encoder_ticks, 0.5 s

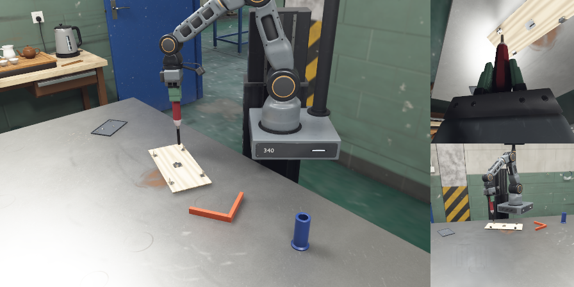R joints 95 11 115 7 55 -9, 43 -382 985, 10 3 -100, 100 -1 10, 28. Torso joints 480. Base. Camera 1337 -185 1477, -88 -4 -47, -3 100 -2
3132,2176,3362,2124,2676,1949,28,480,0,0,2048

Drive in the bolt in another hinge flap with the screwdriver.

3122,2138,3396,2054,2651,2033,0,480,0,0,2048
